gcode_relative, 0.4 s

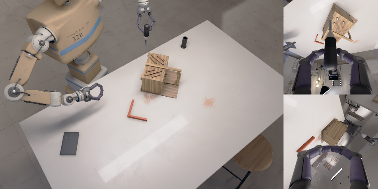R 360 -197 918, 38 86 -35, -28 47 84, 0, tips 0 -7 129, 0 6 130. L 438 196 1148, 36 -34 -87, 68 74 -1, 28, tips 0 22 145, 0 -23 146. Base. Camera 996 -780 2135, -28 47 -84, 85 52 0

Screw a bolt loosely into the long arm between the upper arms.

T1 G91 G1 X1.2 Y73.0 Z21.5 A0.4 B-28.4 C6.3 S0.0
T1 M100 (thumb) 0.0 -3.5 1.3
T1 M100 (index) 0.0 4.2 2.7
T2 G91 G1 X-31.3 Y-88.7 Z8.7 A-1.7 B-0.9 C-11.9 S12.9
